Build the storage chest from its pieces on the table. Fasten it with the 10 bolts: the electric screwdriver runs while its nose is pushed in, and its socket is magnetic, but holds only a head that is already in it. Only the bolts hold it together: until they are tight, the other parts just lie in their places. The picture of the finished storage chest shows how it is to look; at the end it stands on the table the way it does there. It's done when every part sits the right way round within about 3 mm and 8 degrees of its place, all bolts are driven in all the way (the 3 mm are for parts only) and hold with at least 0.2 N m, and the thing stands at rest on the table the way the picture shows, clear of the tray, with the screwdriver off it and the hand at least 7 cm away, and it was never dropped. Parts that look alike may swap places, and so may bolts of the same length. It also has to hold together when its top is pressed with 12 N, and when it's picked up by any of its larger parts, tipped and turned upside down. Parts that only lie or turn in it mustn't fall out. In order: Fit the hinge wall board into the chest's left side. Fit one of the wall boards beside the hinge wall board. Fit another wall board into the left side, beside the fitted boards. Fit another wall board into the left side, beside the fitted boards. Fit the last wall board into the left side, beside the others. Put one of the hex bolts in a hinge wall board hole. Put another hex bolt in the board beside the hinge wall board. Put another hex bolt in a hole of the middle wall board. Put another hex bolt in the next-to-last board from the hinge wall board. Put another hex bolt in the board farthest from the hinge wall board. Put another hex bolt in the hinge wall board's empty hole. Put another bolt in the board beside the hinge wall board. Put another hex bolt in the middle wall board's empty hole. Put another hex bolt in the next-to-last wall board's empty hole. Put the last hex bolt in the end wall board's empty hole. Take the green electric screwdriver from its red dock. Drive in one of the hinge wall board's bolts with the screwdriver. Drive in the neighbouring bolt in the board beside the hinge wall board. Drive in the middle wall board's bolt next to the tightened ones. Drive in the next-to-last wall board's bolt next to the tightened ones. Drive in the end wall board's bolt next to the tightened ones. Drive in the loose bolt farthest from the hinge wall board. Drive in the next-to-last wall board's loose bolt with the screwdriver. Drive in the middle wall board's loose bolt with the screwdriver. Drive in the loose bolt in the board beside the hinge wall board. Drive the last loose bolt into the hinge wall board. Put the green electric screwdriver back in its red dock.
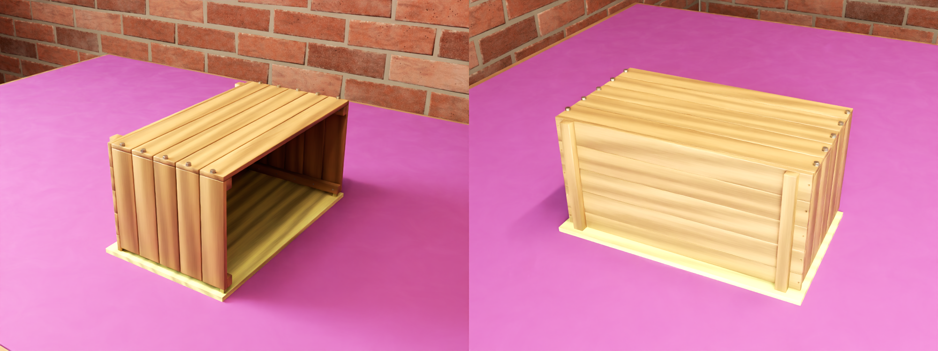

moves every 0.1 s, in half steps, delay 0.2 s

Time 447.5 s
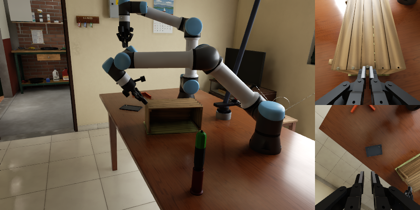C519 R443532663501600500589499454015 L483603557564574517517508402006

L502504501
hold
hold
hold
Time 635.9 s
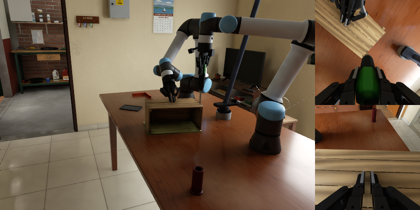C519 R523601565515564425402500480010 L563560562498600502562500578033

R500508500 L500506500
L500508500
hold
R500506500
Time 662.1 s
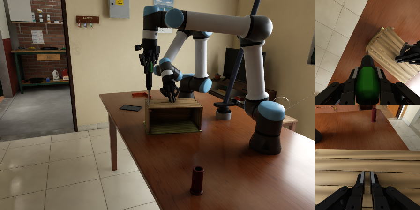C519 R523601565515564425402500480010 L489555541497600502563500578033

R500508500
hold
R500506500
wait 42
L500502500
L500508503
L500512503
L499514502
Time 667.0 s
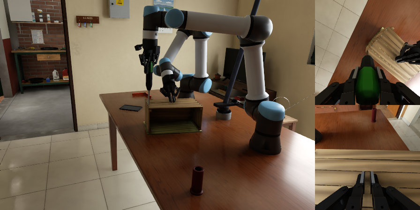C519 R523601565515564425402500480010 L489556541497600502563500578033

L500514500
L500512500
L500510500
R500508500
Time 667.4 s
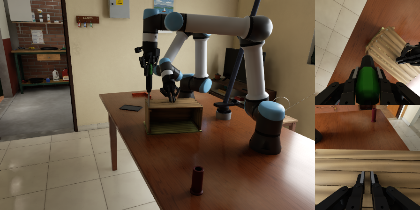C519 R523601565515564425402500480010 L489559541497600502563500578033

L500506500
L500508500
R500506500
L500508500
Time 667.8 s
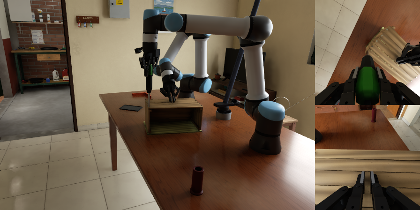C519 R523601565515564425402500480010 L489559541497600502563500578033

hold
L499508502
hold
R500508500 L500510500
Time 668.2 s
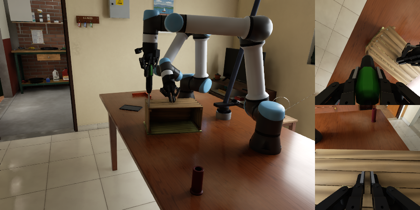C519 R523601565515564425402500480010 L489560541497600502563500578033

hold
hold
R500506500
hold
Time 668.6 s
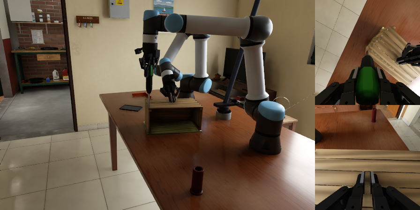C519 R523601565515564425402500480010 L489560541497600502563500578033

L499510502
hold
L500508500
R500508500
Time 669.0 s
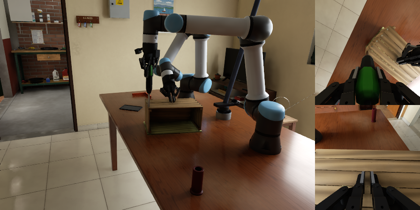C519 R523601565515564425402500480010 L489560541497600502563500578033

L500510500
hold
R500506500
hold
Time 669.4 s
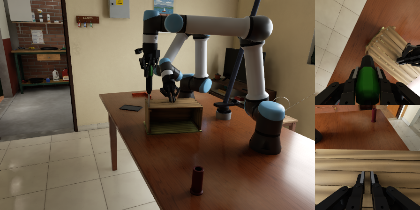C519 R523601565515564425402500480010 L489560541497600502563500578033

hold
hold
hold
R500508500
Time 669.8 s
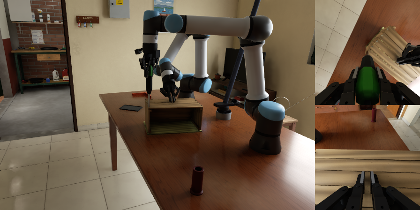C519 R523601565515564425402500480010 L489560541497600502563500578033

hold
hold
L500510500
R500506500
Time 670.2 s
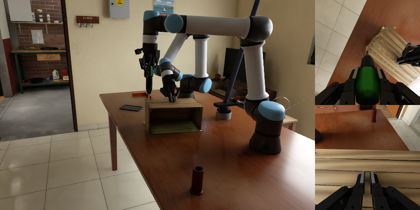C519 R523601565515564425402500480010 L489560541497600502563500578033

hold
hold
hold
hold
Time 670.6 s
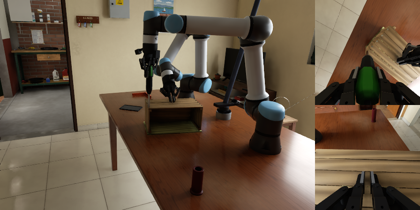C519 R523601565515564425402500480010 L489561541497600502563500578033

R500508500
L500512500
L500508500
hold
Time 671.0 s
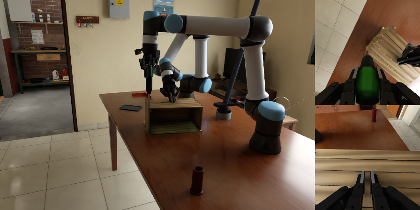C519 R523601565515564425402500480010 L489561541497600502562501578033

R500506500
L500510500
hold
hold
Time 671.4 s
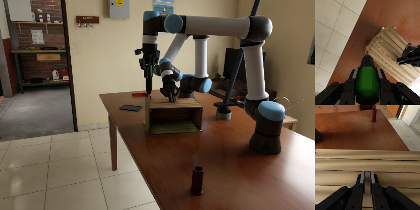C519 R523601565515564425402500480010 L489561541497600502563500578033

hold
R500508500 L500510500
hold
L500508500
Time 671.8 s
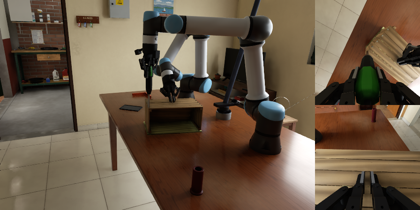C519 R523601565515564425402500480010 L489561541497600502563500578033

hold
R500506500
hold
hold
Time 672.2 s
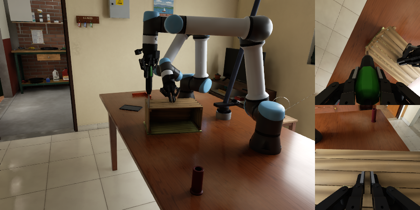C519 R523601565515564425402500480010 L489561541497600502563500578033

hold
hold
R500508500
hold
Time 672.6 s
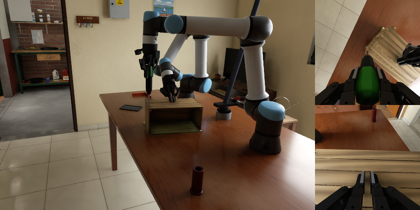C519 R523601565515564425402500480010 L489561541497600502563500578033

hold
R500506500
hold
hold
hold
R500508500
hold
hold
R500506500
hold
hold
hold
R500508500
hold
hold
R500506500
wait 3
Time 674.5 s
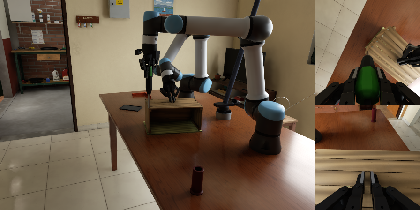C519 R523601565515564425402500480010 L489561541497600502563500578033

R500508500
L500504500
L500498500
L500490500
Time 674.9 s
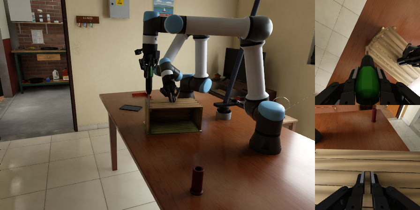C519 R523601565515564425402500480010 L489561541497600502563500578033

R500506500 L500482500
L499476507
L498478514
L495488525
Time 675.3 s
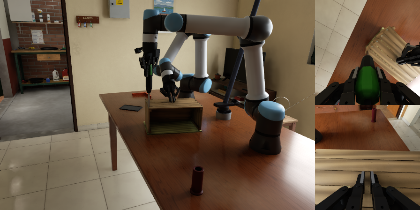C519 R523601565515564425402500480010 L489558542497600502563500578033

L492494530
L494496529502500501500
L497498521
L498498511
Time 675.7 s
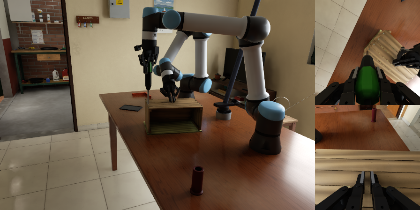C519 R523601565515564425402500480010 L488556548496600503563500577033

hold
L500498500
hold
hold
hold
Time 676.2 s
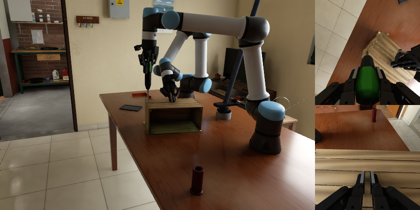C519 R523601565515564425402500480010 L488557549496600503563500578033

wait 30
L500500500
L503504500
L503508500
L503508500
R500508500 L500508500
